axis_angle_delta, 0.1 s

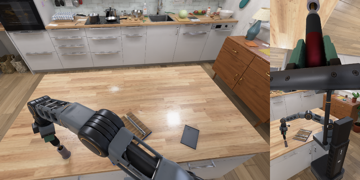R 366 554 239, -13 22 -97, -85 -53 0, 35. Base. Camera 23 161 829, 73 -5 -68, -7 -100 0

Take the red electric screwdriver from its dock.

position: -0.2 -0.1 3.9; rotation: 0.97 0.02 -0.25 0.1; gripper: 2.5
base: 0.0 0.0 0.0
